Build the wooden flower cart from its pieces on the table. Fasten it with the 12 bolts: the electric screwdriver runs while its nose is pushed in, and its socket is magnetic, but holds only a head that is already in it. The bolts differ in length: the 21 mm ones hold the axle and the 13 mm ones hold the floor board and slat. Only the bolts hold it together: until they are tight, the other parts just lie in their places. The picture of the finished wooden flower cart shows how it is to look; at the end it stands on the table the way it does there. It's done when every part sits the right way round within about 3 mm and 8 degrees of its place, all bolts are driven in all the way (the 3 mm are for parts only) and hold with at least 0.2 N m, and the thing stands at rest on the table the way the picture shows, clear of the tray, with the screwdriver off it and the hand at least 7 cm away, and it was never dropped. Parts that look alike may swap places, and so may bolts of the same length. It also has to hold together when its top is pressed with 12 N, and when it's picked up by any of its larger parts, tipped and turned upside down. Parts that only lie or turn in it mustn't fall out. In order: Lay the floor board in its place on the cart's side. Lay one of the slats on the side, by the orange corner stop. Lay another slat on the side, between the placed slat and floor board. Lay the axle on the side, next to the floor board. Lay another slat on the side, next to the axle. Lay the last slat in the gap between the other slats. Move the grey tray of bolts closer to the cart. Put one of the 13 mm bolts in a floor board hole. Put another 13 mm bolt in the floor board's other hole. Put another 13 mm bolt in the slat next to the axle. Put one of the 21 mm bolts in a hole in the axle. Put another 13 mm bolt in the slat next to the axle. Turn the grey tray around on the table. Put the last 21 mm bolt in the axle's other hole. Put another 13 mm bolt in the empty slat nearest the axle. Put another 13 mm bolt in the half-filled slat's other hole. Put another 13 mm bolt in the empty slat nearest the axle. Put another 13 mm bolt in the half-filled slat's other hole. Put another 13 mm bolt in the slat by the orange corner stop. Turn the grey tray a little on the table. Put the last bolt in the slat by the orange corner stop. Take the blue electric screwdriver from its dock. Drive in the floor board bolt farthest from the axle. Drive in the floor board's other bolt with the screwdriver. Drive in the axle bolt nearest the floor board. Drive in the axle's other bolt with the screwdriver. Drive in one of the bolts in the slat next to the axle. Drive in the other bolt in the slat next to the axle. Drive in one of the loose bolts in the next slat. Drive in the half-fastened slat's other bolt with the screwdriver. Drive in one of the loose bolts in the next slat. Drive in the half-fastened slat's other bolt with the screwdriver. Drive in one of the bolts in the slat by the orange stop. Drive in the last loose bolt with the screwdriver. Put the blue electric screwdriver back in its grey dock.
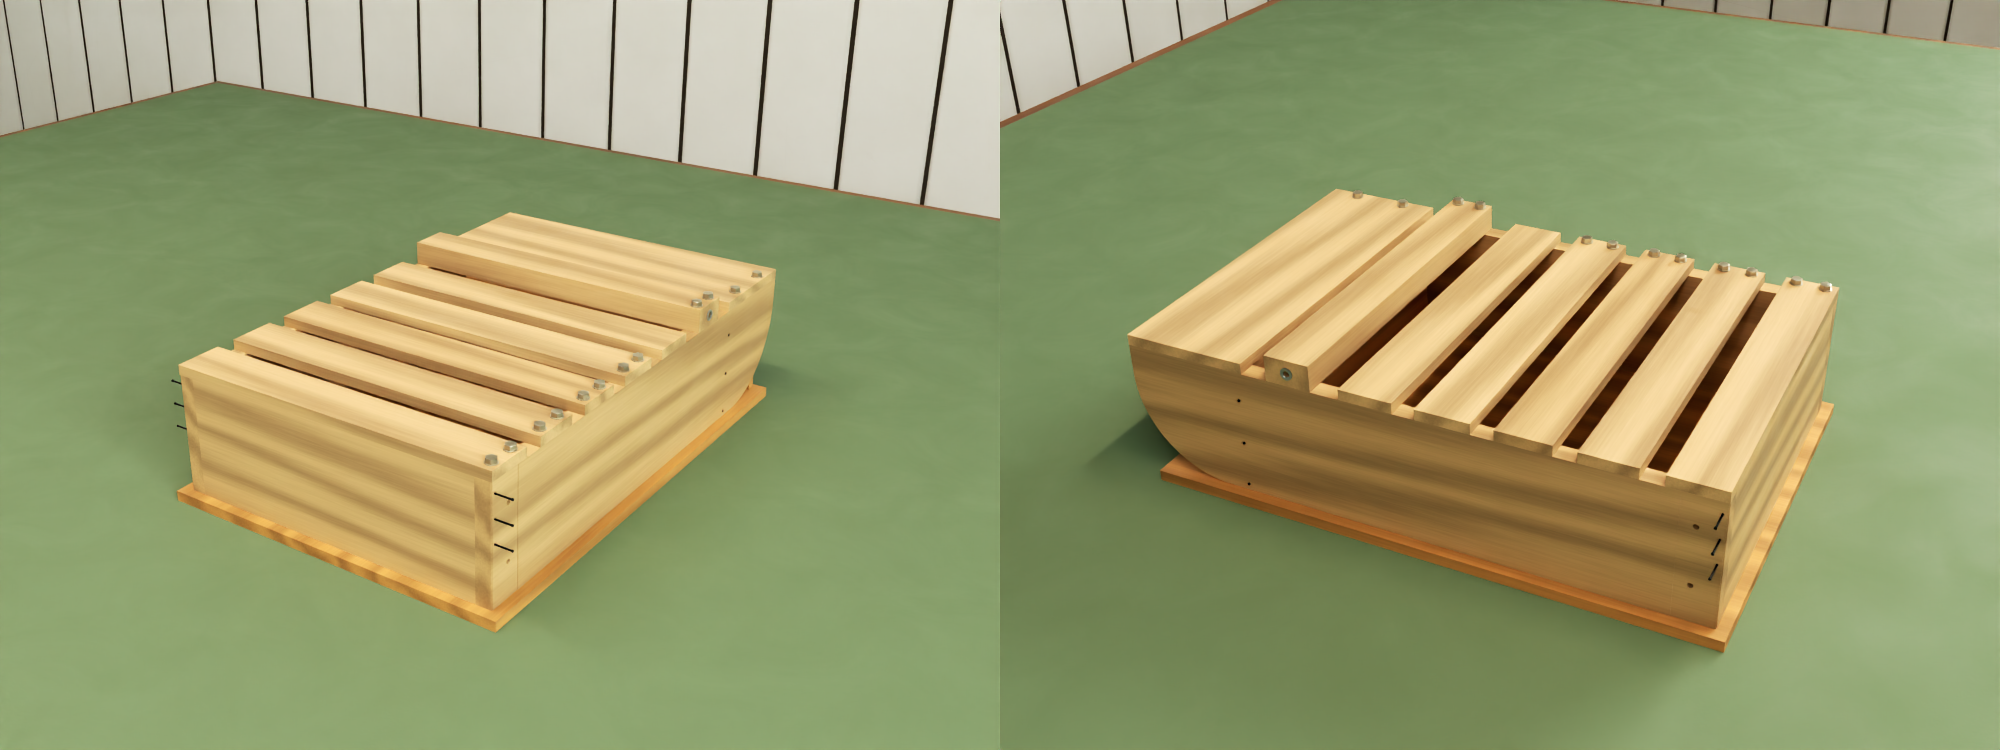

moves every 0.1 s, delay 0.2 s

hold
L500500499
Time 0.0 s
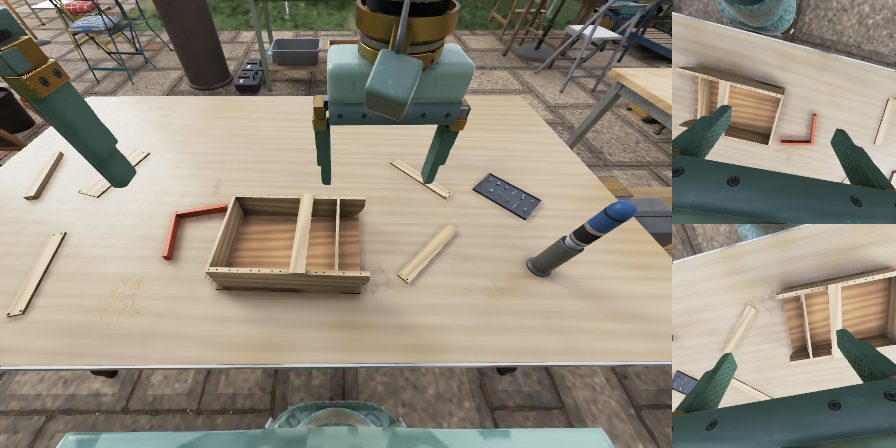C553 R514550307500600500400500498110e585498295 L443534288500600500400500499110e380509270 E500553

hold
R500499499
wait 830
E504500
E524498
E555495
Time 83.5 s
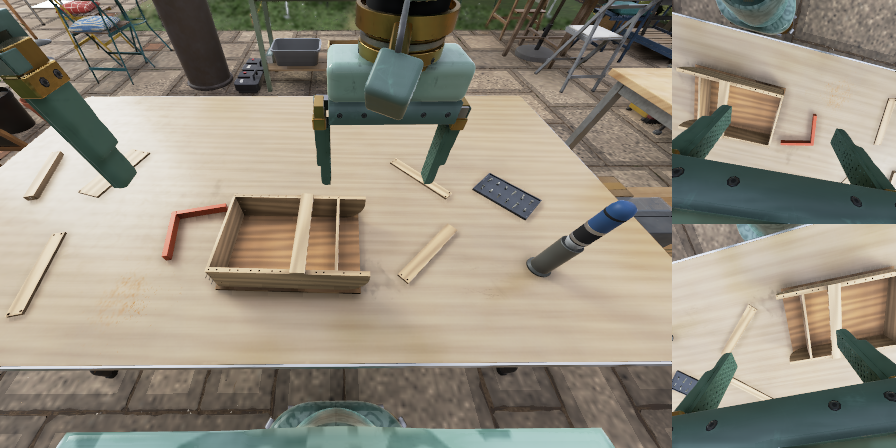C553 R514550306500600500400500498110e585498295 L443534288500600500400500499110e380509270 E500553

E587492
E607490
E608490
E588491
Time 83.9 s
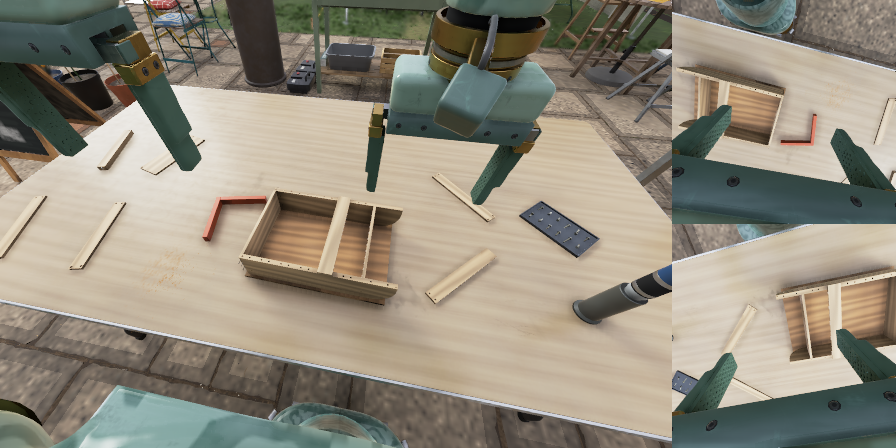C552 R523548301500600500401500517110e591496276 L450532296500600500402500518110e385508290 E517552

E555494
hold
hold
hold
